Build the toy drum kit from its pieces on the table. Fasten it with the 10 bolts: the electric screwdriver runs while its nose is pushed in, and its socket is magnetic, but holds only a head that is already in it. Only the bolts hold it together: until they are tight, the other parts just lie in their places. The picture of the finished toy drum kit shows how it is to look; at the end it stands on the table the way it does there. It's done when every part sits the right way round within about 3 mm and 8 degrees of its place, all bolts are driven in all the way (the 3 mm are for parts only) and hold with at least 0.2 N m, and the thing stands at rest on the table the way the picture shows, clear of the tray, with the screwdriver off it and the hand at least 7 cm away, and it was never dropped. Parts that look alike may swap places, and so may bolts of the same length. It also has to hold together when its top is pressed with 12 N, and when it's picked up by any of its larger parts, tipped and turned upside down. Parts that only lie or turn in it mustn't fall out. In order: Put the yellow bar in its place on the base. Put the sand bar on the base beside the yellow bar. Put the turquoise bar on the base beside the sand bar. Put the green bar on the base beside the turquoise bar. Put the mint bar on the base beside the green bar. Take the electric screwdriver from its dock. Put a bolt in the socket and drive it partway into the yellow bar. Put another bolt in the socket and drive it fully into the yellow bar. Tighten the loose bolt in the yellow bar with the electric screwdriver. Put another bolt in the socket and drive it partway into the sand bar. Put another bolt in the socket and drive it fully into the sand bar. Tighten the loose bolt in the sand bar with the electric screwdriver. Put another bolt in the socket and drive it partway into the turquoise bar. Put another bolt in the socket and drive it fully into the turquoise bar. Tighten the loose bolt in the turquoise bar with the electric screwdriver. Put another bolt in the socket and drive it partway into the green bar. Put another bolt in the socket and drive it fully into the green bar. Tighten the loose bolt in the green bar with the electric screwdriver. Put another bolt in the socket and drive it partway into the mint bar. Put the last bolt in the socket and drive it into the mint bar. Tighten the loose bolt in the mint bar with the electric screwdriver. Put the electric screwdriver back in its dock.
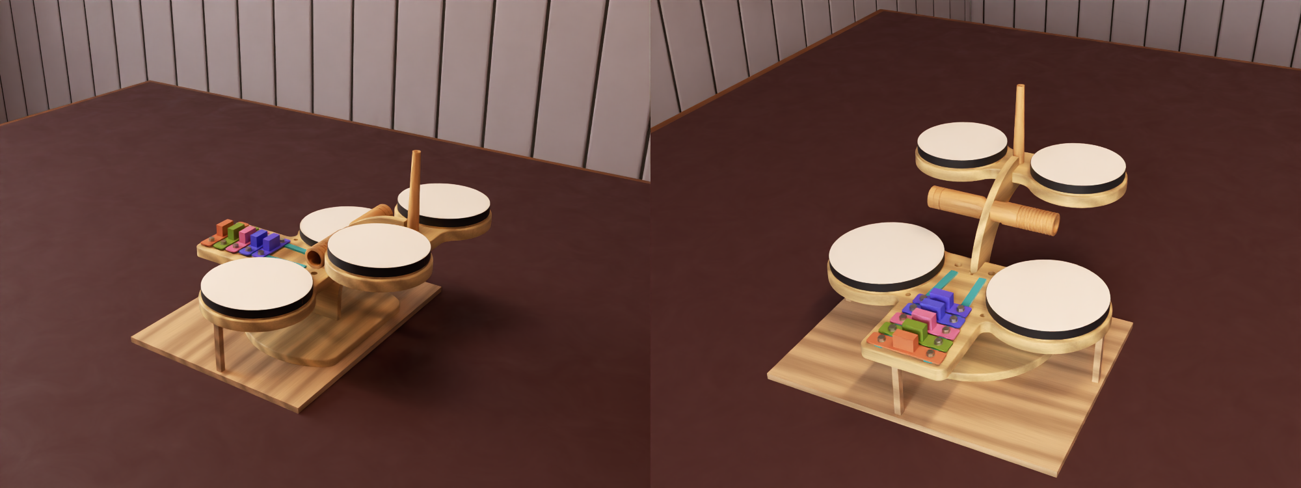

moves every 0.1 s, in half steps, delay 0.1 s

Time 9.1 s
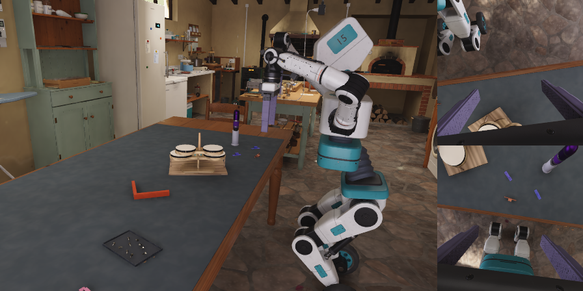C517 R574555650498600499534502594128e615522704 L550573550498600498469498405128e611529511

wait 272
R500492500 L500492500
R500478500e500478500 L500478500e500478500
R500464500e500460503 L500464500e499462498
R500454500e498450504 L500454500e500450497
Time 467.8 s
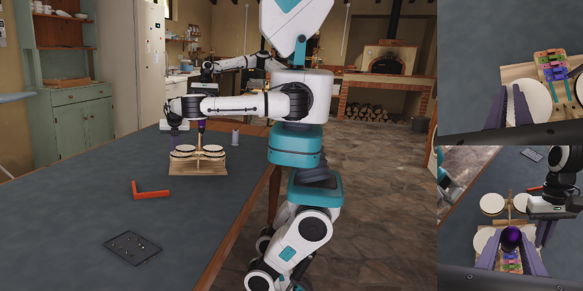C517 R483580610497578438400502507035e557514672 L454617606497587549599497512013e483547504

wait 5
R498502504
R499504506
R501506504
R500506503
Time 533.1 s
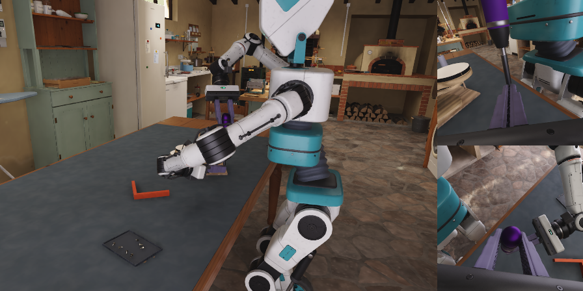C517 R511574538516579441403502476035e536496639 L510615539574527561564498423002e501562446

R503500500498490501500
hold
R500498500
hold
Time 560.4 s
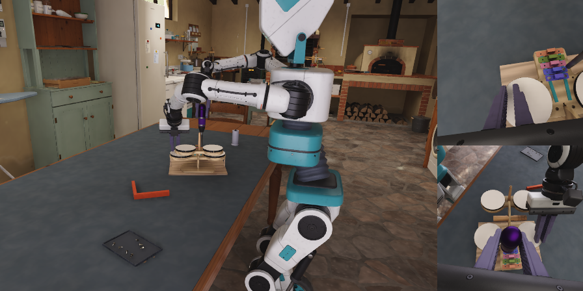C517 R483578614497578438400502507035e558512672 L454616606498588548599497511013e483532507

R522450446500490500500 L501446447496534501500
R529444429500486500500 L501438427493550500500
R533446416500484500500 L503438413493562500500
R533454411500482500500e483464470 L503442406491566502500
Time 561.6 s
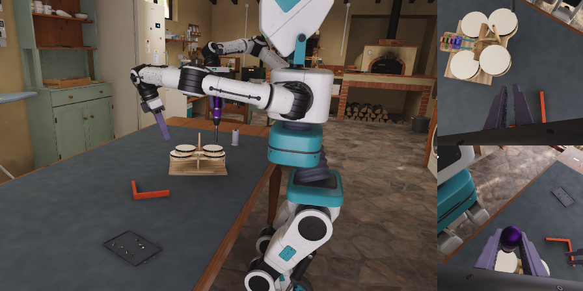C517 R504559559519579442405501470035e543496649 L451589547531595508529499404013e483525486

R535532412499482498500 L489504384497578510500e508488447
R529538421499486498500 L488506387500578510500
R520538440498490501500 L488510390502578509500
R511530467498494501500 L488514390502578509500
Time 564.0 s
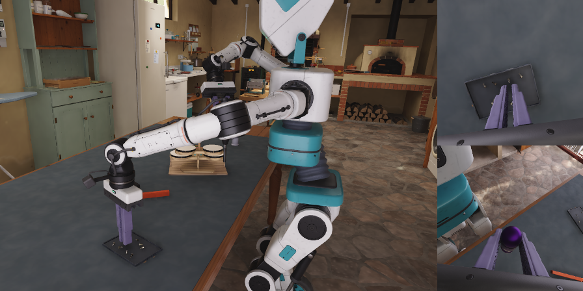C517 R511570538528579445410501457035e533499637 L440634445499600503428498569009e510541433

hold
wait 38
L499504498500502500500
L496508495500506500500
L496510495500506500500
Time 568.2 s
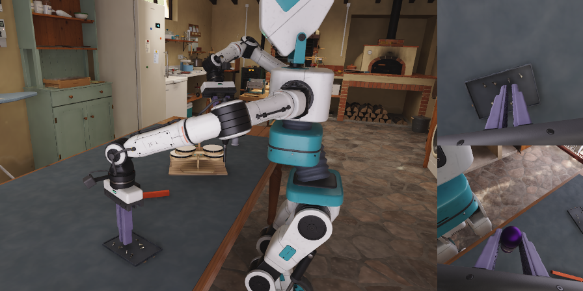C517 R511570538528579445410501457035e533499637 L440634445499600503428498570009e509542433

L498508497
L499508498498502501500
L500508500
L500508500500500500500
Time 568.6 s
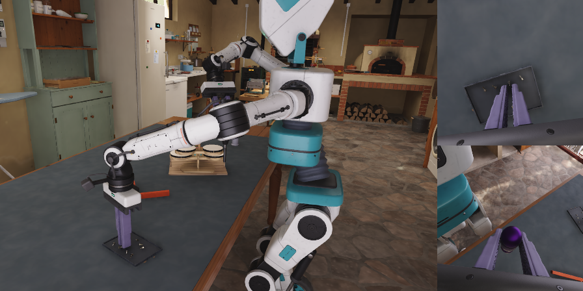C517 R511570538528579445410501457035e533499637 L439636444499600502430498572009e509542433

L500506500
L500504500
hold
hold
hold
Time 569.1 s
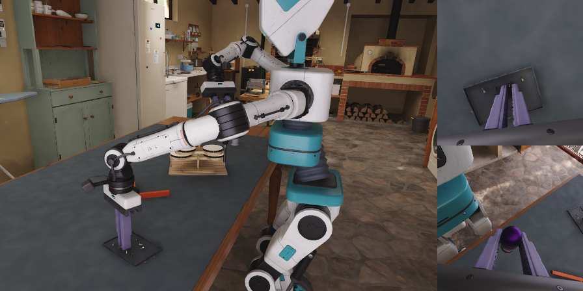C517 R511570538528579445410501457035e533499637 L439637444499600502430498572009e509543434

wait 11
L500502500500500500503
L500502500500500500503
L500502500500500500497
hold
hold
hold
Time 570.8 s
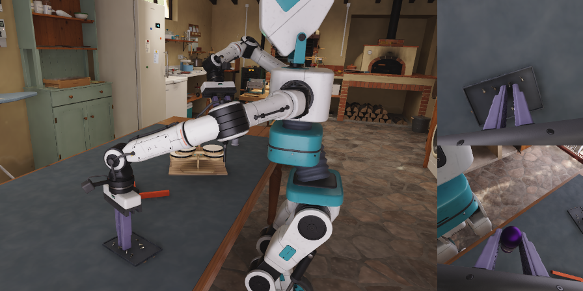C517 R511570538528579445410501457035e533499637 L439637444499600502430498572003e508543434

L501502502500500500495
hold
hold
hold
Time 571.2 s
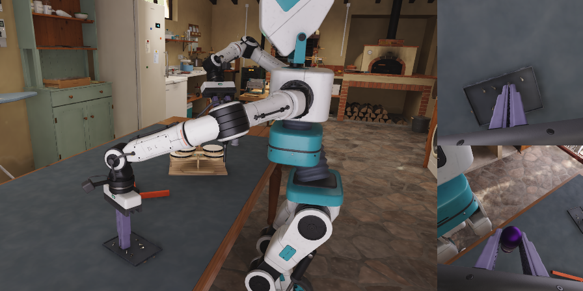C517 R511570538528579445410501457035e533499637 L439637444499600502430498572002e509543434

hold
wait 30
L500500500
R500498500500494500500 L500488500
R500498500500492500500 L505474506500494500500
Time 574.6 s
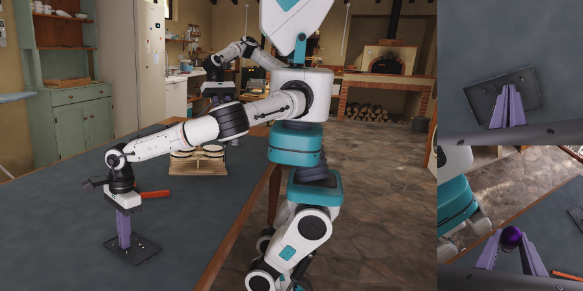C517 R511570538528579445410501456035e532500637 L439637444499600502430498572002e509542433

R500500500500494500500 L519470526500472500500
L534472549500450500500
L547480567497432500500e521484485
R501498502 L551488576496422501500
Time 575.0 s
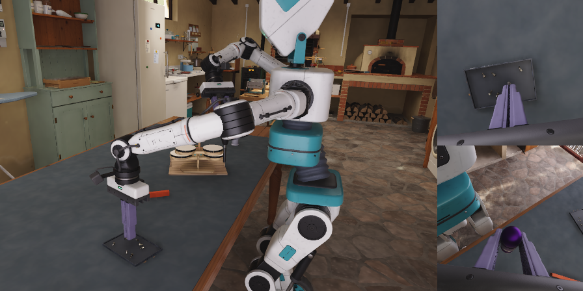C517 R511570538530579446412501453035e531500636 L444631452498600501414498551002e513540430

L554494577494418499500
L554494577492416499500
L555492578489416498500
L559490576485418496500e466492525
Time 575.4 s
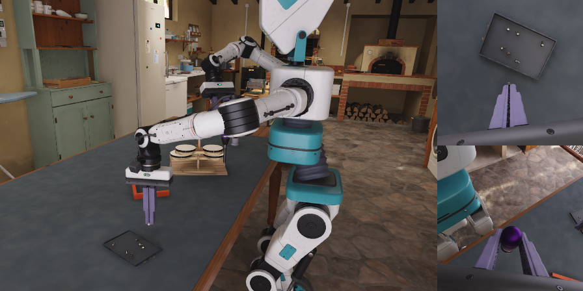C517 R511571538530579446412501453035e531499636 L455629468498600494400498492002e513539430

Re504506499 L559490573484420492500
R500498500 L557490574482420489500e445492550
Re502502499 L560490575480420483500
L561488576479422478500e442494566
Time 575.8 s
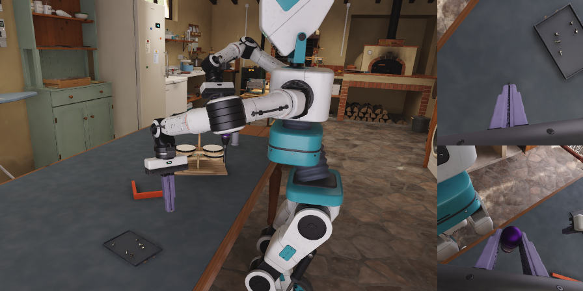C517 R511570538530579446412501453035e532499636 L468627484511598483422498437002e502538440

Re503508500 L565490574481424471500
L561486576483426467500e458504558
L564488577486428461500
L558484579491430457500
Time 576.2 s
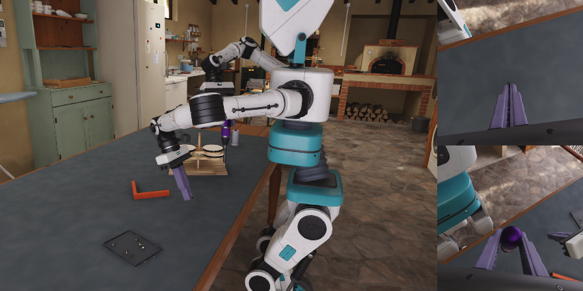C517 R512571538530579446412501453035e532500636 L481625498538591483462498408002e494539450

L558488579497432455500
L554486580503432453500
L550482578510434450500e510536490
L547480577516436448500
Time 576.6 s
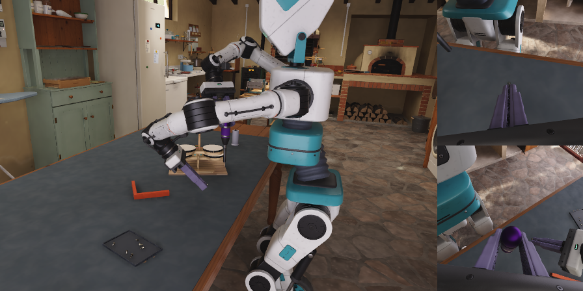C517 R511570538530579446412501453035e532500636 L495622517572568512518499402002e492548455

L541480576522438449500
L539480573524444452500
L535480561519458466500e535548464
L533482548513472480500
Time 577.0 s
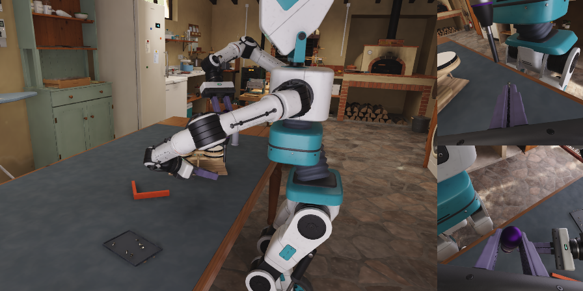C517 R511570538530579446412501453035e532500636 L504618533578535553557498418002e498558449

L527486533507486490500e525524479
L520490520
L512496509e508510494
hold
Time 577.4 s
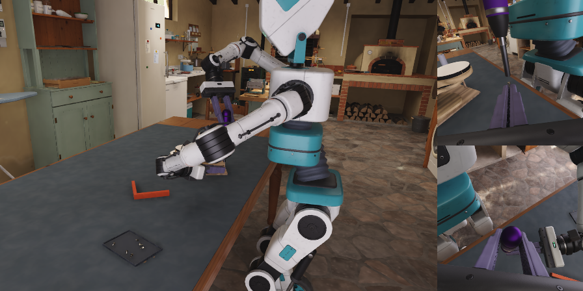C517 R511570538530579446412501453035e532500636 L510615539575527561564497423002e501562446

L500500500
hold
hold
hold
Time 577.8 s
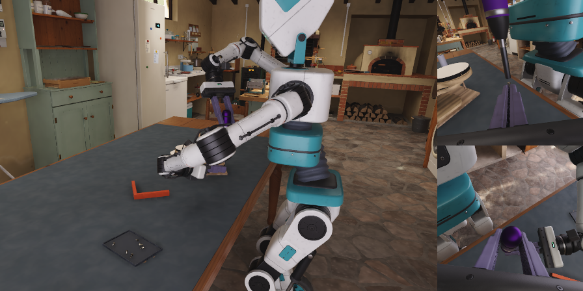C517 R511570538530579446412501453035e532500636 L510615539574527561564497423002e501562446

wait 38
R501502502
R501506502
R500508500
R500508500 L500498500
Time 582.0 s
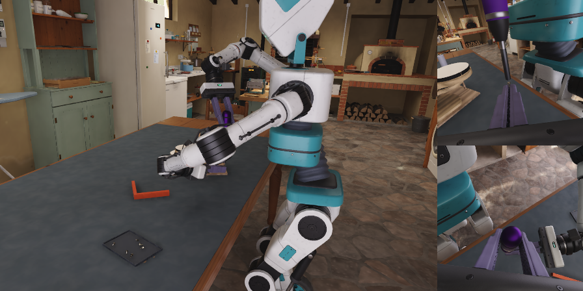C517 R511572538530579446412501453035e532501636 L510615540574527561564497423002e501562446

R500506500
R500504500
R498502501
hold
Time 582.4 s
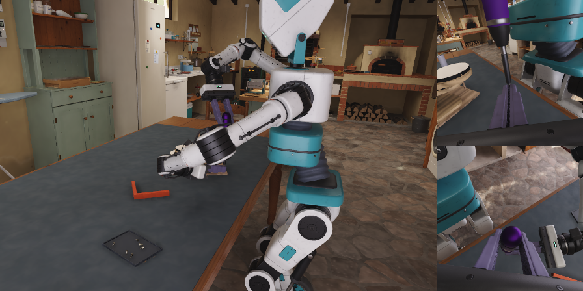C517 R511573538530579446412501453035e531501636 L510615539574528561564497423002e501562446

R500500500
R502500499500498500500
R503500500
R504500502500496500500
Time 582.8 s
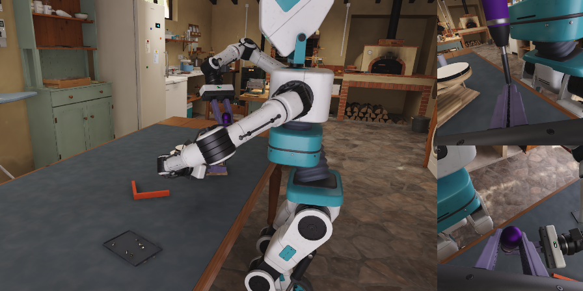C517 R511573538530579446412501452035e531502636 L510615539574528561564497423002e501562446

R502500503500492500500
R500500503500488500500
R497500500500488500500
R499500498500492500500
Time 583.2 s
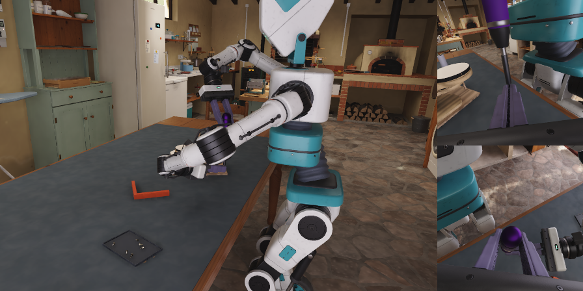C517 R512573539534579448416501446035e530503635 L510615540574528561564497423002e501562446

R500498497500502500500
R503498498500510500500
R501498502500516500500
R500500503499518498500
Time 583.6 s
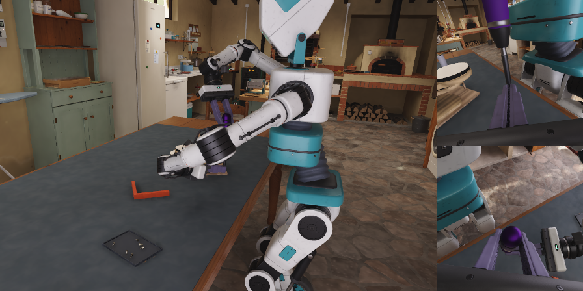C517 R512574538531579447413501450035e531502635 L510615539575527561564497423002e502562446

R497500502499514498500 L500500500
R497500500502508499500
R499500498502500499500
R502500499500492500500
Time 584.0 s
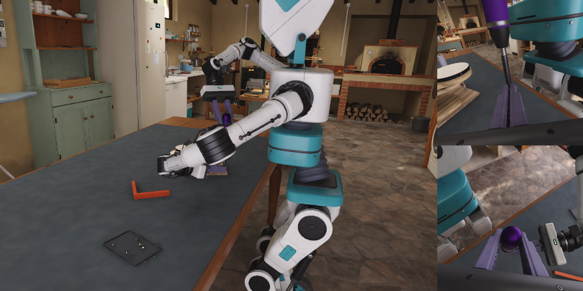C517 R511574538528579445410502456035e532501637 L510615539574528561564497423002e502562446

R503500500500490500500
R501500502500492500500
R501500502500494500500
hold
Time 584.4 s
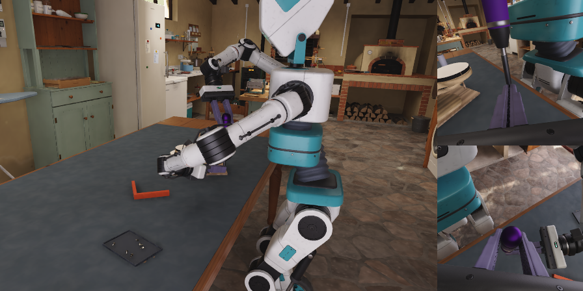C517 R512574539532579447413501451035e531502636 L510615539574528561564497423002e502562446

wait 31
L500500500500500500514
L500500500500500500511
hold
hold
hold
hold
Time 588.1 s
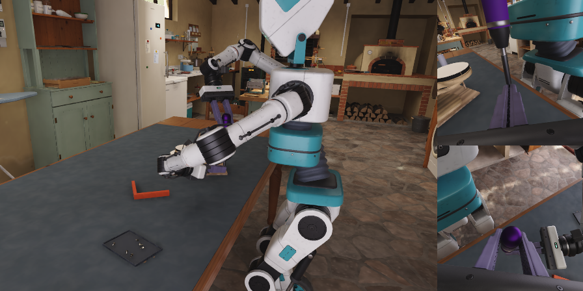C517 R512574539532579447413502450035e530502636 L510615540574528561564497423012e502562446

R500496500
R500488500 L492502493
R500476503 L482502486
R490464520500506500500 L474484492494498499500
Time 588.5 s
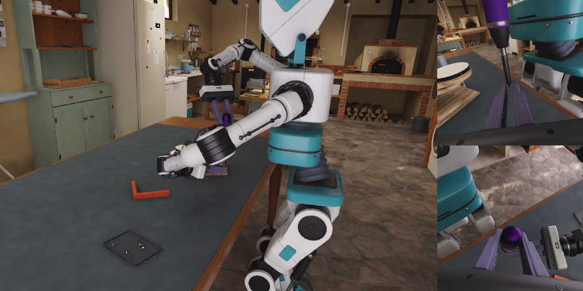C517 R512573539532579447413502450035e531502636 L509615539574528561564497423013e501562446

R476458542500510500500 L469460508487496500500
R468456564498514501500 L466436528478494501500
R460458577498518501500 L467420539474494502500
R457466584500520500500 L464418549470492503500
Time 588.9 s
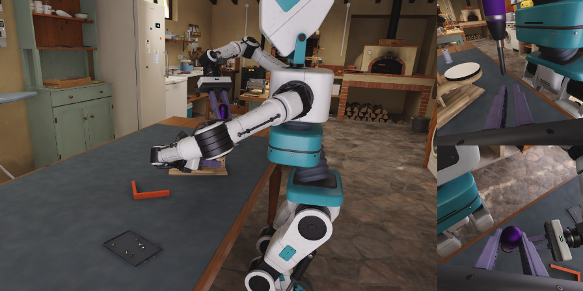C517 R506564549527579444409501458035e538499645 L502605542572535560567488426013e498555447

R456476585502518499500 L462424556467490502500e465442536
R455486588500520500500 L456434562465486503500
R455492590500520500500 L450442570465480506500
R455500590500520500500 L443456577463476510500
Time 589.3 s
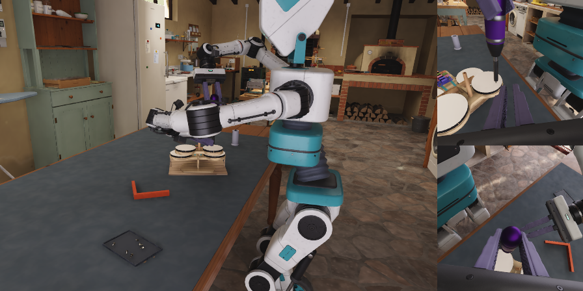C517 R498560565519579441405501470035e543500653 L494590552567549555572474435013e492545454

R454506589500520500500 L439470582462474513500
R454512589500520500500 L436486585466470518500e475436583
R455516588500520500500e518514524 L433500587468466521500
R456526585500520500500 L431516586474464522500
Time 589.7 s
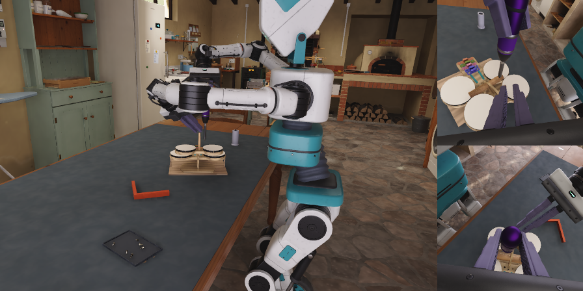C517 R487562588509578439401502487035e549505662 L480583572548572549587468462013e484529476

R455532583501520502500 L431530586479462525500
R459546580502518499500 L435550580486464525500
R463548575500516500500 L439562575491468524500
R470546557500514500500 L446576565497472522500
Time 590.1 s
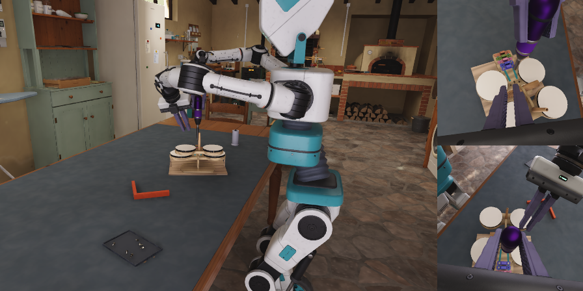C517 R478569604502579438400502500035e550508665 L467589589525585547597478488013e483524490

R480538540501510502500 L453584557501476522500
R491532519 L458586548501478519500
R498524507 L466578542502482516500
R500514500 L480562527503490510500
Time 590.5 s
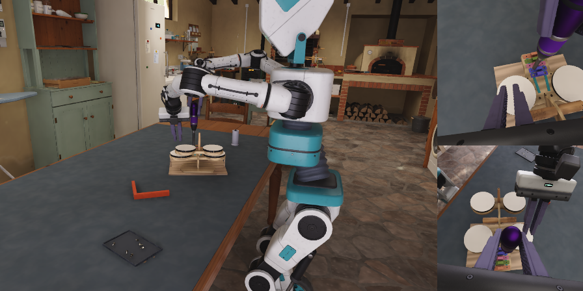C517 R474578613497579438400501507035e550514667 L457606602503588548600493507013e483528503

L492544509501496504500e503514518
Re499496498 L497528500
R500496500 L497514500
L502512499
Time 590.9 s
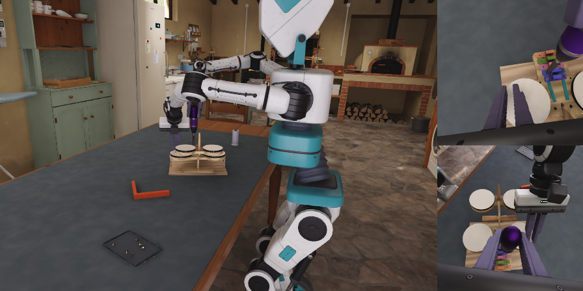C517 R474580613497579439400502507035e550515667 L454615606497587548599497511013e484532508

L504514499
L503510500
L502508499
L502508499
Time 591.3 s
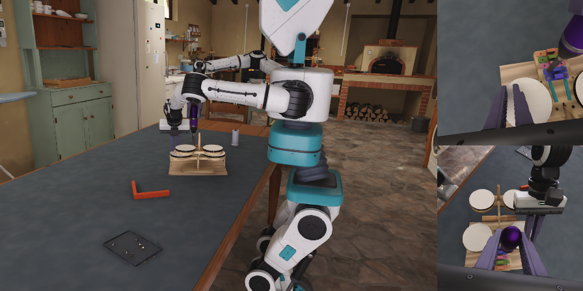C517 R474580613497579439400501507035e550514667 L454617606497587549599497511013e484533508

L502508499500500500500
hold
hold
hold
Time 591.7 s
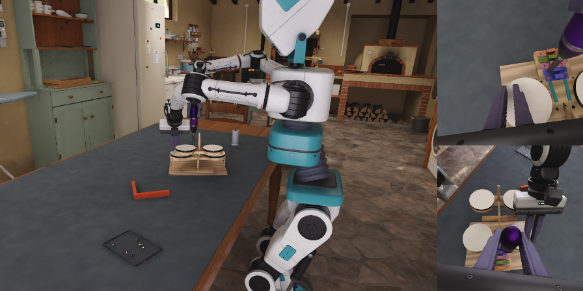C517 R474580613497579439400501507035e550514667 L454617606497587549599497511013e484533508

hold
hold
hold
hold
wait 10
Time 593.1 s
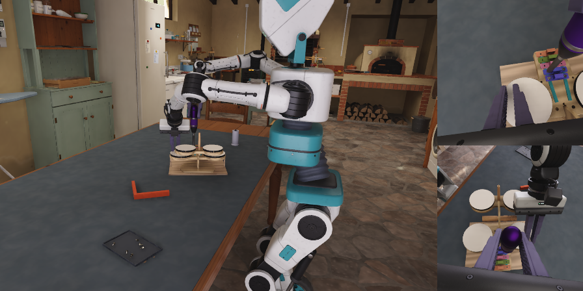C517 R474580613497579439400501507035e550514667 L454617606497587549599497511013e484533508

hold
hold
hold
hold
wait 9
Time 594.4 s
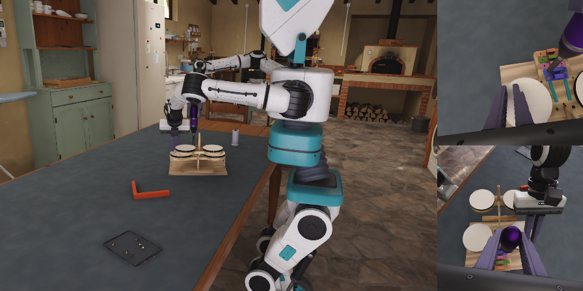C517 R474580613497579439400501507035e550514667 L454617606497587549599497511013e484533508

hold
hold
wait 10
R500504503
R501510504
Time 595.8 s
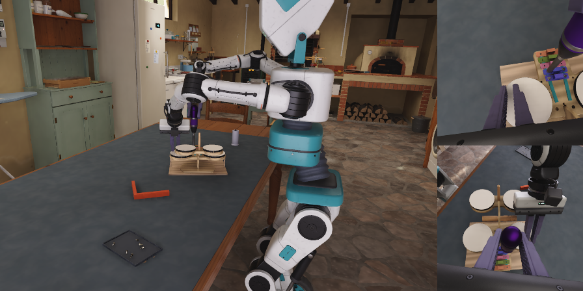C517 R474580613497579439400501507035e550514667 L454617606497587549599497511013e484533508

R501510504
R501506502
R500506500
R500506500
